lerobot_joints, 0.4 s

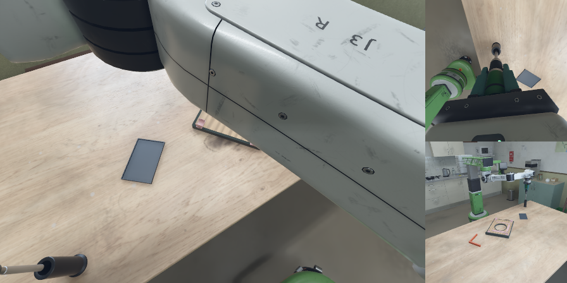R joints -13 97 -90 76 -84 90 -2, 653 456 282, 0 2 -100, 100 3 0, 31. Torso joints 413. Base. Head -31 59. Camera 500 160 558, 44 -27 -86, -52 -85 0
{"j1.pos": -13.4, "j2.pos": 96.5, "j3.pos": -90.5, "j4.pos": 76.4, "j5.pos": -83.8, "j6.pos": 89.5, "j7.pos": -1.9, "grip.pos": 33, "t1.pos": 412.8, "forward.pos": 0.0, "left.pos": 0.0, "turn_left.pos": 0.0, "pan.pos": -31.3, "tilt.pos": 59.2}

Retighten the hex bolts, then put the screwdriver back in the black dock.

{"j1.pos": -13.6, "j2.pos": 93.7, "j3.pos": -92.6, "j4.pos": 76.5, "j5.pos": -86.1, "j6.pos": 86.8, "j7.pos": -1.7, "grip.pos": 0, "t1.pos": 412.9, "forward.pos": 0.0, "left.pos": 0.0, "turn_left.pos": 0.0, "pan.pos": -31.3, "tilt.pos": 59.2}
